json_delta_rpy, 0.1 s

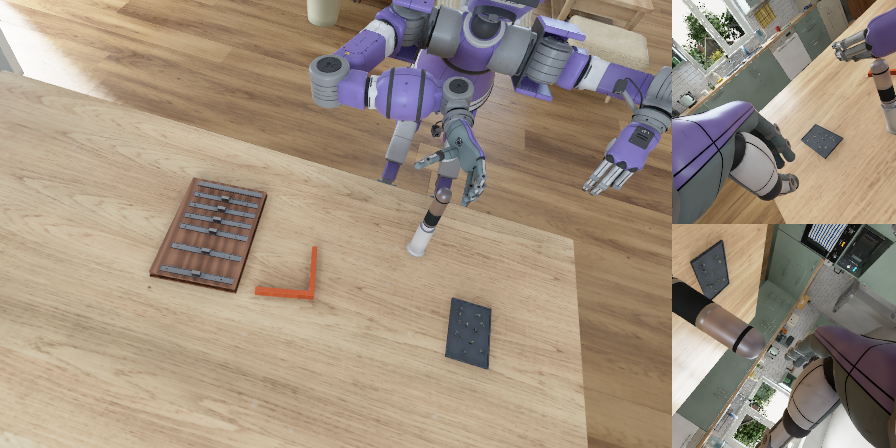R 592 -20 279, 90 -42 -11, 42 91 -8, 96, tips 15 -12 123, 21 106 124, 4 106 125, -12 106 122. L 490 283 293, 16 -6 -98, -93 34 -17, 15, tips 15 -32 125, 24 -62 126, 7 -62 125, -10 -40 66. Base. Camera 1223 -156 902, -59 -5 -81, -26 96 13

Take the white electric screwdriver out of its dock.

{"right": {"position": {"x": 1.1, "y": -0.3, "z": -16.3}}, "left": {"grip": 0.16}}
